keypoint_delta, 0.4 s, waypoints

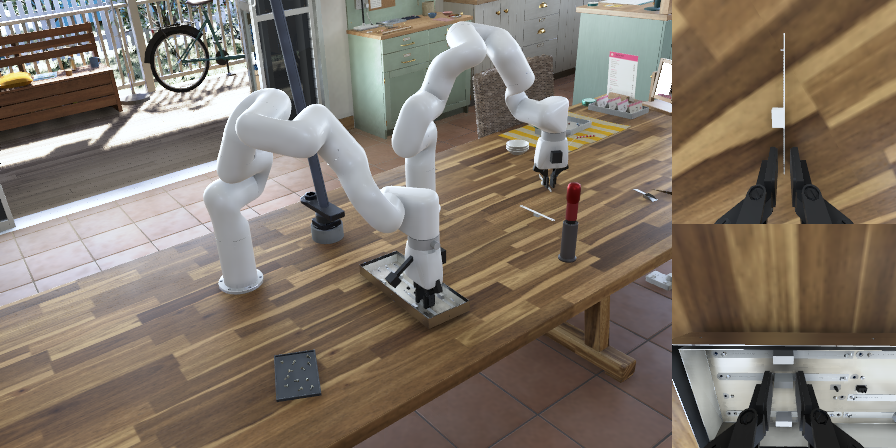R 148 885 1291, 0 100 -1, -50 1 87, 24. L 647 884 1921, -1 100 0, 100 1 0, 13. Camera 920, -4 46 89, 100 8 0

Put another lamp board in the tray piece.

R500467499500499501500499501 L500510499501501500501501500
